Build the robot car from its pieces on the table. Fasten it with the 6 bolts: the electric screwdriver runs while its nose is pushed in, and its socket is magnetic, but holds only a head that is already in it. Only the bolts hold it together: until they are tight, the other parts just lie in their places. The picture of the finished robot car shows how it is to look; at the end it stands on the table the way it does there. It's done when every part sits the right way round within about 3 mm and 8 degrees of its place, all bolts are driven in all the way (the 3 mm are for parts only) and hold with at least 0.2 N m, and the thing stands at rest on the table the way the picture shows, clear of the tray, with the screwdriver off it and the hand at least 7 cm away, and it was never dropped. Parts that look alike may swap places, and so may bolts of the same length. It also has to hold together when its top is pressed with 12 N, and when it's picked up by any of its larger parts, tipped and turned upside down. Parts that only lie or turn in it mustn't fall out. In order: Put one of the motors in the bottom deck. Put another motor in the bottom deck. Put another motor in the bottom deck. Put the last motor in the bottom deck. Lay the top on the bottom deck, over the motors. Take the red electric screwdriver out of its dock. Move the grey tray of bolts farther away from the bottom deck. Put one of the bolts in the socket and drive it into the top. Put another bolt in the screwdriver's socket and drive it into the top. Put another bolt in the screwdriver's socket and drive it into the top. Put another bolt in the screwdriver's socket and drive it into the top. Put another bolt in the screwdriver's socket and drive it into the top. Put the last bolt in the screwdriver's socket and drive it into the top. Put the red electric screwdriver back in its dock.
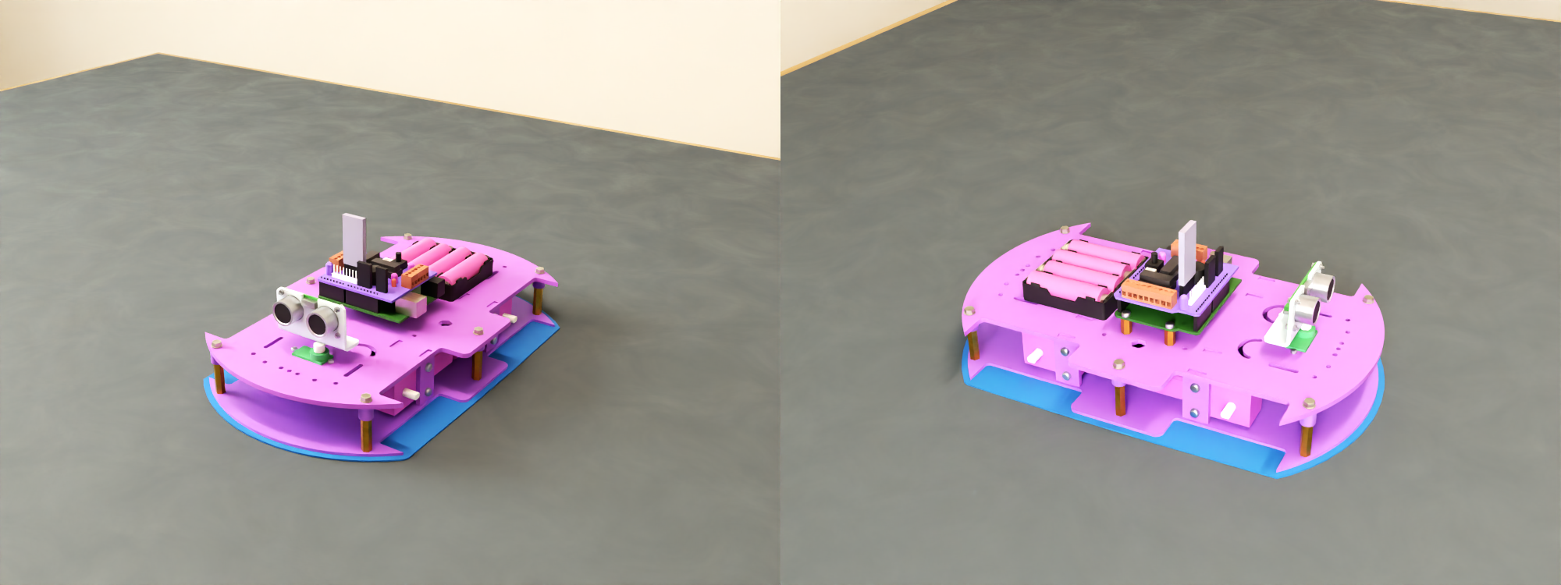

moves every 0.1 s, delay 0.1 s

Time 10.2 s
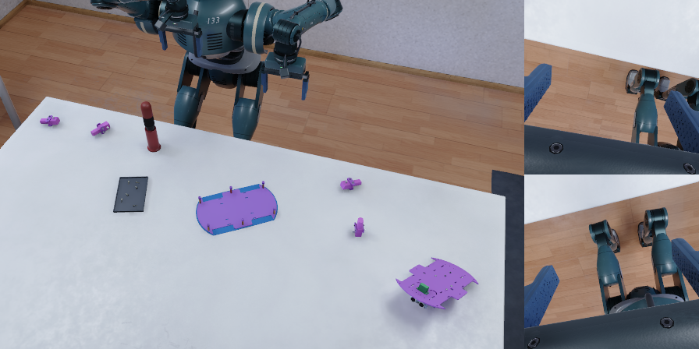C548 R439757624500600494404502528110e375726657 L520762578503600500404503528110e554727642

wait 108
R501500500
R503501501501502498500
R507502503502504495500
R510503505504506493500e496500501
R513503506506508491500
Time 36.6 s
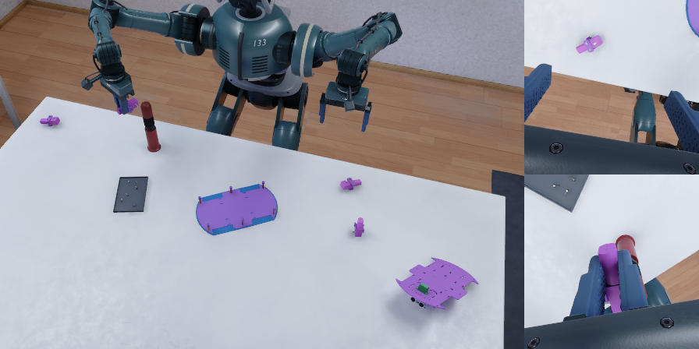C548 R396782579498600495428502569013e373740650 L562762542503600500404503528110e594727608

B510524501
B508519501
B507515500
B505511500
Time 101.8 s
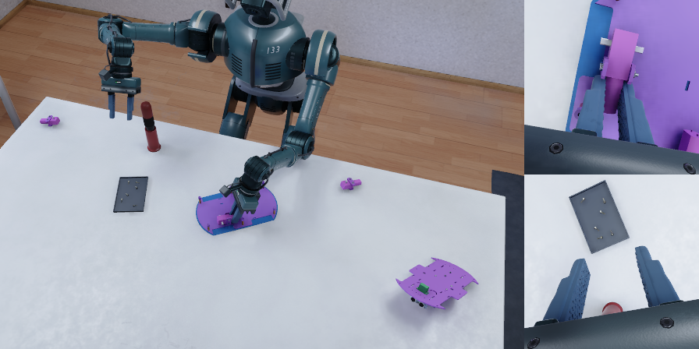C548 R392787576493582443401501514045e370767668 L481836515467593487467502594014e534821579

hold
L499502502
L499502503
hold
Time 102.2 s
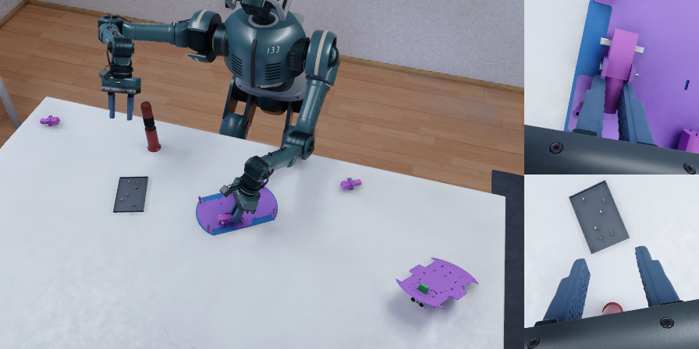C548 R392787576493582443401501514045e370767668 L481836516467593486467502594014e534821579

L500502503
hold
L501502503
L502502502
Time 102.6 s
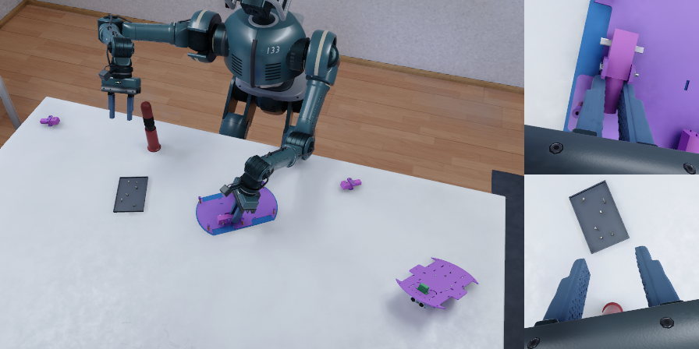C548 R392787576493582443401501514045e370767668 L481836516466593486467502594014e534822580

L503502502
L503502502
L503502502501501498500
L502502502501500497500
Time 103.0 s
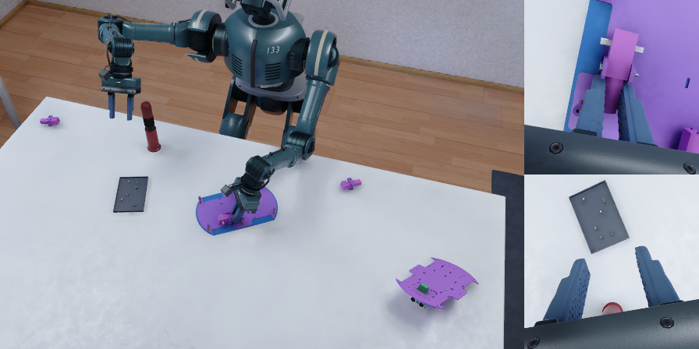C548 R392787576493582443401501514045e370767668 L482836516466593486467502594014e534822580

L502502502502500496500
L502502501503500495500
L502502501503500494500
L502502501503500494500
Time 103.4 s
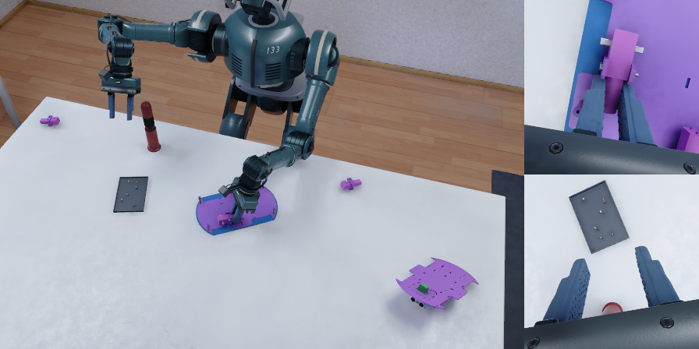C548 R392787576493582443401501514045e370767668 L481836516470595488467502594014e534820579

L502503501502500495500
hold
L501503501
L501503501501500499500
L500503501
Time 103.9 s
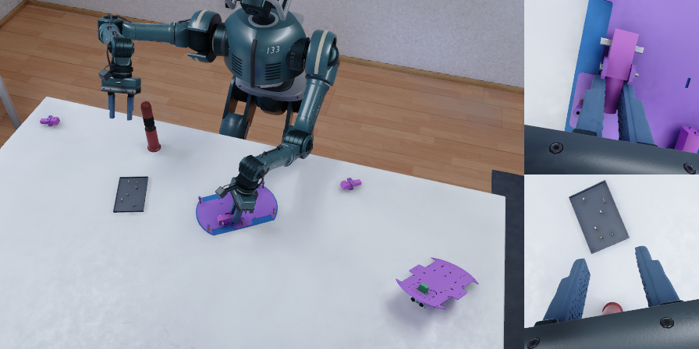C548 R392787576493582443401501514045e370767668 L481836516474596489467502594014e532818578

L498502500
L497502500
L497502500500500500500
L497502500
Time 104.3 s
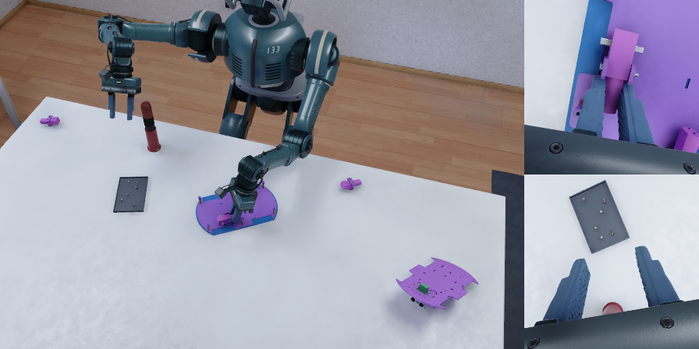C548 R392787576493582443401501514045e370767668 L481836516475596489467502594014e532817577

hold
L499502500
hold
L500502500
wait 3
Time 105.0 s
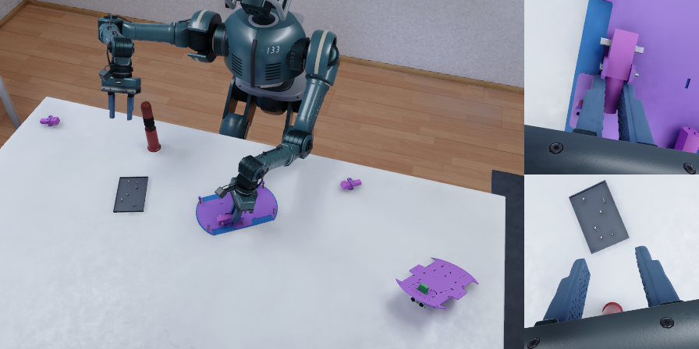C548 R392787576493582443401501514045e370767668 L481836516475596489467502595014e532818577

Le516496491
hold
hold
hold
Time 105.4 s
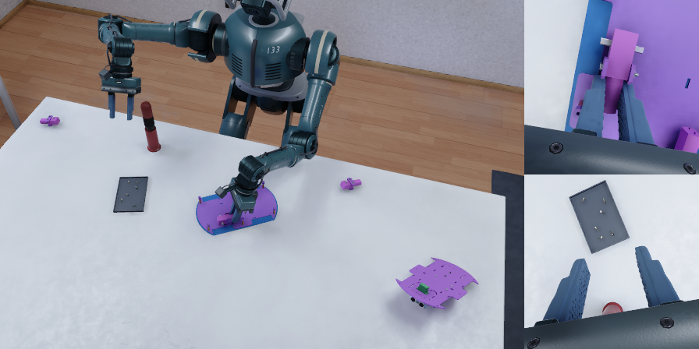C548 R392787576493582443401501514045e370767668 L481836516474596489467502595014e536817575

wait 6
L499502500500500500515
L499502500500500500510
hold
hold
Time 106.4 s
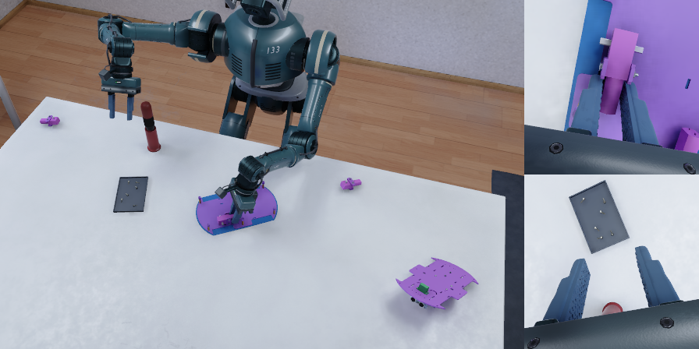C548 R392787576493582443401501514045e370767668 L481837516474596489467502594023e536817575

hold
L502494500
L505485501
L507476502
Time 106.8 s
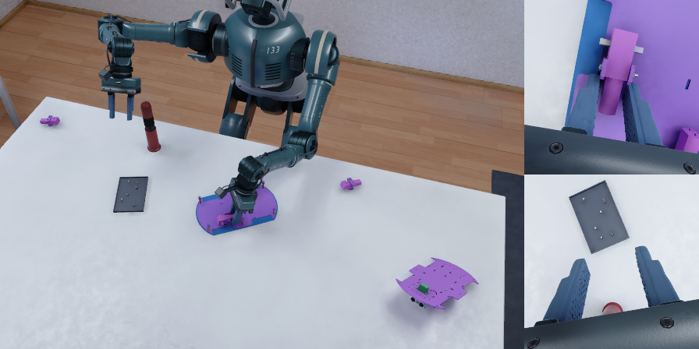C548 R392787576493582443401501514045e370767668 L481836516474596489467502595024e536817575

L506471502500500500522
L504470502
L502473501
L501480500
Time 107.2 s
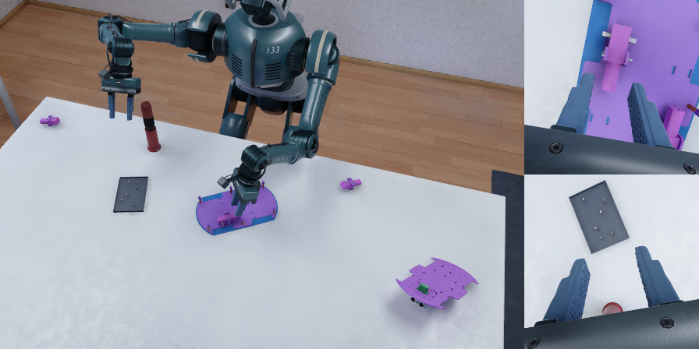C548 R392787576493582443401501514045e370767668 L483824517474596489467502594039e537813573

L501486500
L500492500
hold
hold
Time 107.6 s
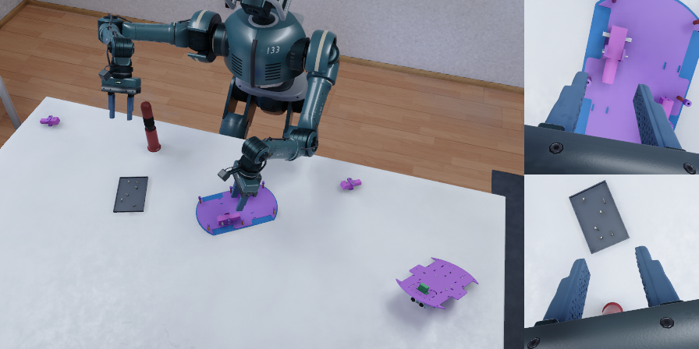C548 R392787576493582443401501514045e370767668 L484818517474596489467502594046e536810571

hold
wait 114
B500499500
B500496500
B500490500
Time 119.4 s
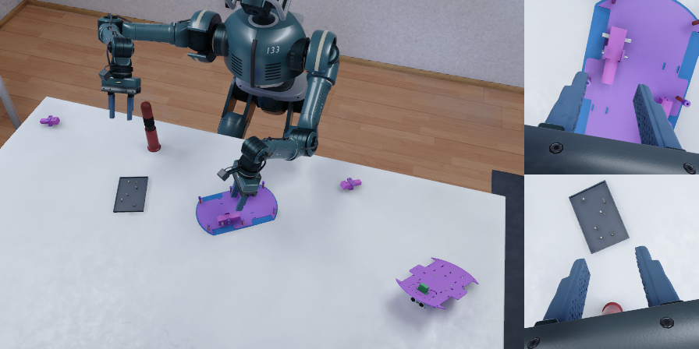C548 R392787576492582443401501514045e370767668 L484818517474596489467502594046e536809571

B500484500
B500479500
L500500500 B500474500
B500470500
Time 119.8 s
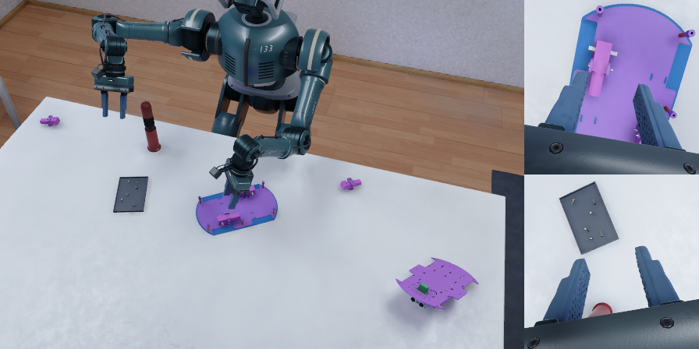C548 R385787578492582443401501514045e365767670 L477818519474596489467502594046e530809573

B500467499
B500465499
B500464500
B499463500
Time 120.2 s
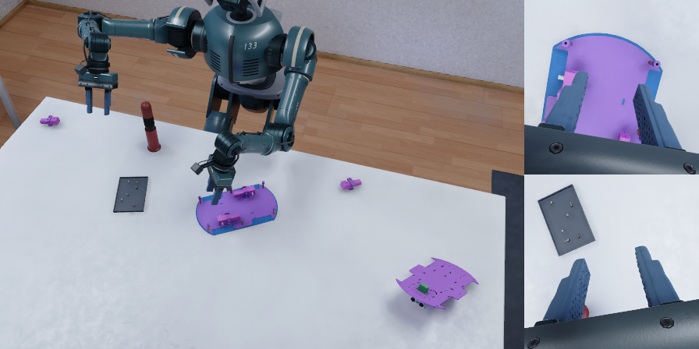C548 R369787583492582443401501514045e348767675 L461818524474596489467502595046e513809578

B499463500
B500464499
B500466500
B500469500
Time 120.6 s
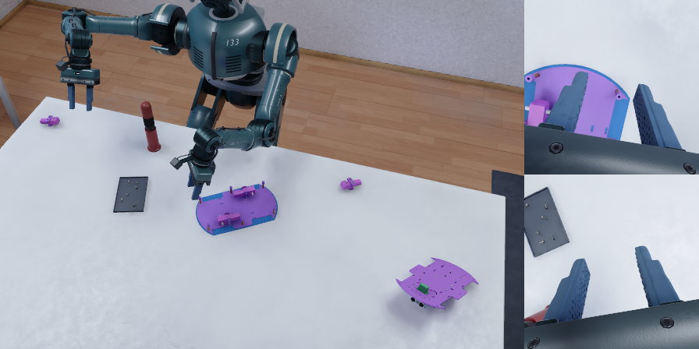C548 R356787587492582443401501514045e337767679 L448818528474596489468502595046e502809582

B500473500
B500477499
B500482500
B500487500
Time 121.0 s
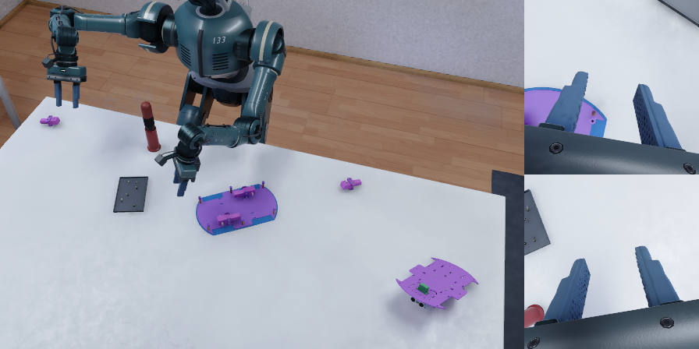C548 R345787590492582443401501514045e325767682 L437818531474596489468502595046e490809585

B500492500
hold
hold
hold
